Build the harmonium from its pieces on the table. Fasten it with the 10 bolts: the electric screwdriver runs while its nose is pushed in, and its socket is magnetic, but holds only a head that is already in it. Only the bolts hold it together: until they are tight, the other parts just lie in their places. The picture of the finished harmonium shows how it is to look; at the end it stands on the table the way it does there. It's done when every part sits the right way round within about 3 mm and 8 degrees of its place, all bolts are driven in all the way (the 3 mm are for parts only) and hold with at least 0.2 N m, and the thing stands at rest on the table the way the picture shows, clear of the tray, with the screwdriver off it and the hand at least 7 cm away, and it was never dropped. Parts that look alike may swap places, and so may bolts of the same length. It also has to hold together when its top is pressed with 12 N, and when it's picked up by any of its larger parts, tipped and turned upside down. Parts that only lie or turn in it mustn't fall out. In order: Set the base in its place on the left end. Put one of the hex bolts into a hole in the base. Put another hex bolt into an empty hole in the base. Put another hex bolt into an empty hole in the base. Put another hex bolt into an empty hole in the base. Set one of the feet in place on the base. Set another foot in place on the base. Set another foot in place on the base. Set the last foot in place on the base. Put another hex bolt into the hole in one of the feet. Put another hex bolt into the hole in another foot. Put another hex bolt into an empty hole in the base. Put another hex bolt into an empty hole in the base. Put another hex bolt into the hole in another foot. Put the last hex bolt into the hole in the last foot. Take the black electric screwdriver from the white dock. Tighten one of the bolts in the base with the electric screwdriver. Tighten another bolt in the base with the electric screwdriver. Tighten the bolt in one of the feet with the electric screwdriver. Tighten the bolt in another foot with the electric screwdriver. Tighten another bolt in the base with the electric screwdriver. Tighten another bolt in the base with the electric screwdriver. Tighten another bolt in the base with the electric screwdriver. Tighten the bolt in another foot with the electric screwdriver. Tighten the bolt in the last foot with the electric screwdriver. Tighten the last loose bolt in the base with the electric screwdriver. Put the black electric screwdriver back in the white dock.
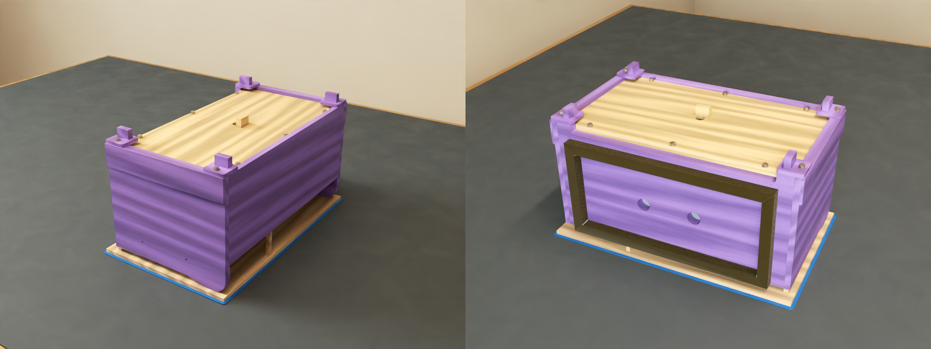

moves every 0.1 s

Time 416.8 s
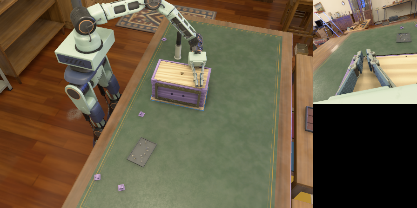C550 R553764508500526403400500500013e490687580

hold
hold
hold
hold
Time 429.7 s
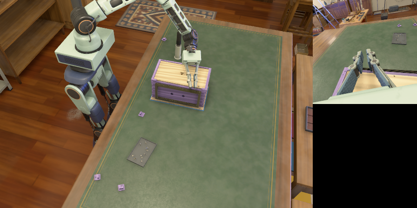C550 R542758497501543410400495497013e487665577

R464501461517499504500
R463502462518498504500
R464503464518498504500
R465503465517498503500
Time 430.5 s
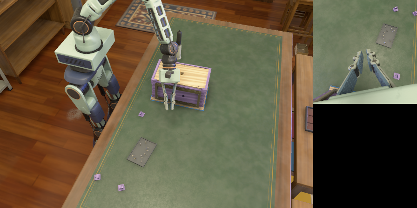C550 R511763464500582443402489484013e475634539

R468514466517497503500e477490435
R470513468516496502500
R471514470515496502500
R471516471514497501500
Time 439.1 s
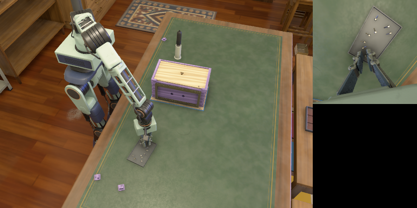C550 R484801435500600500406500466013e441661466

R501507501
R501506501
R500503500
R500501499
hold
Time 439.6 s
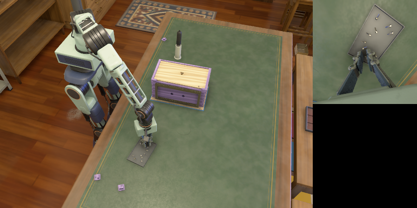C550 R484803436500600500406500466013e442663466

hold
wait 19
R500501500500501500493
R500501500500501500493
R500501500500500500489
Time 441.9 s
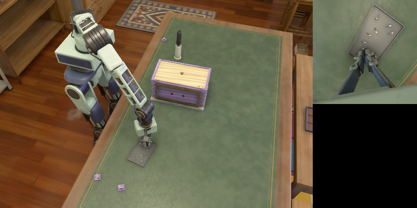C550 R484803436500600500406500467007e442663466

hold
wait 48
R500499500
R500497500
R500491500499500501500
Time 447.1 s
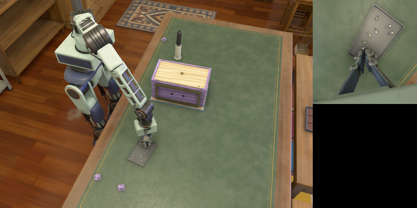C550 R484802436500600500406500467006e441662466

R501484501497500502500
R503476504495499503500
R505467507493498506500
R508462511491498508500
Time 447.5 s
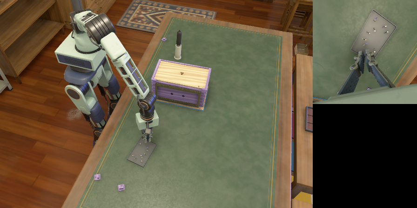C550 R485792437495600492406493466006e446652473

R515461517489497508500
R519464521488496508500
R522467526487496508500
R524470530487495507500
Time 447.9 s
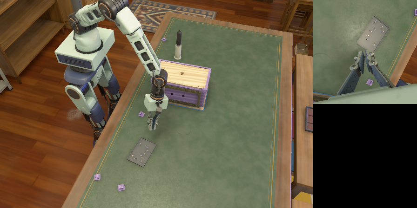C550 R492777445486596477409478464006e459639493

R525474534487495505500
R525479536487494503500
R526483536487494501500
R527486536487494500500
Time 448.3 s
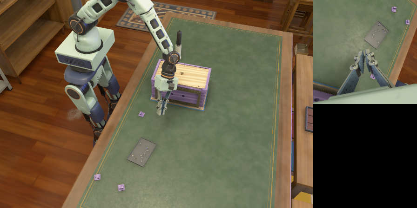C550 R504765462484588454415465462006e468633515

R527487537487493499500
R526489538487493497500
R525490540487492496500
R527490541487492495500
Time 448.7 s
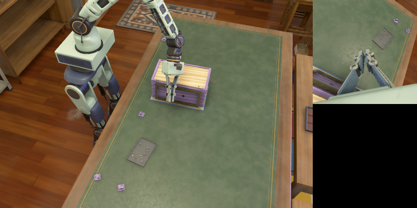C550 R516760480494577437418460460006e474633535

R528491541487492493500
R530492540488492491500
R530493538488491490500
R531495539489491489500
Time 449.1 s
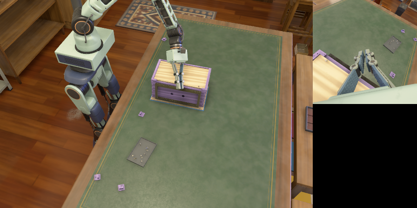C550 R529756498512563424418463457006e477636553

R530498539490491487500
R530500540491490486500
R529500540492490486500
R530499541493489485500
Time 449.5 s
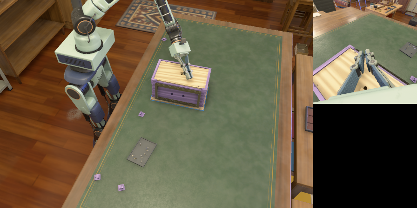C550 R542755515534548419418473449006e479644570

R529500540494489484500
R529501540495488483500
R528502539496488483500
R525504535497489485500
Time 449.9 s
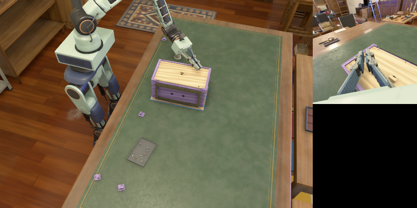C550 R554756533557530424423489437006e479655584

R519507528498491488500
R513508520499493491500
R508510511500496495500
R503509504500498498500
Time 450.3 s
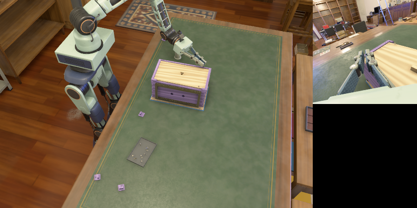C550 R561759542568519429428498430006e480665590

R500508502
R499505501
hold
hold
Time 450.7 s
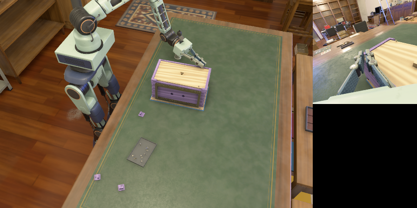C550 R561762543569519430429498430006e480668591

hold
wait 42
R500501500
R500502500
R500502500
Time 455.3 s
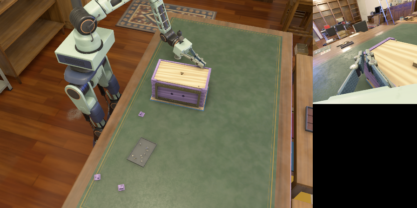C550 R561762543569519430429498430006e480668591

R501502501
R501502501
hold
R500502500
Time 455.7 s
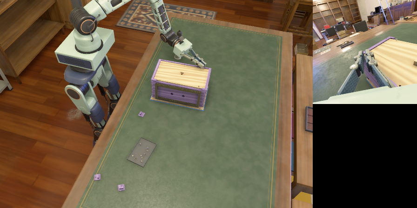C550 R561763543569519430429498430006e480669591

hold
R500501500
R500501500
hold
R500501501
R499501501
R498501501
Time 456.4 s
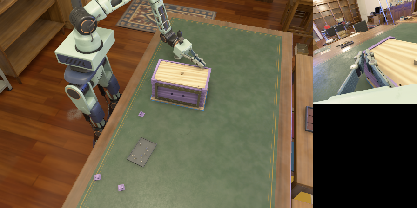C550 R561763543569519430429498430006e481669591

R498501500
R498501499
R499501498
R501501498
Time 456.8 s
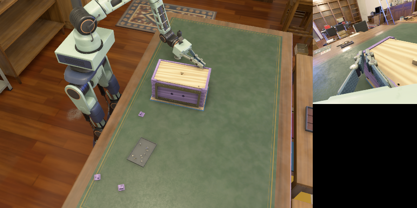C550 R560763543569519430429499429006e480669591

hold
R502502499
R502502500
hold
